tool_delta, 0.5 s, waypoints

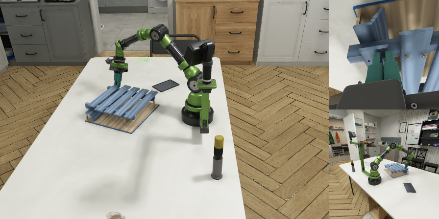R -302 861 1717, -14 94 -29, 90 0 -43, 6. Camera 971, -2 52 85, 100 3 0

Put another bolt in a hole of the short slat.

R499500502500500500494
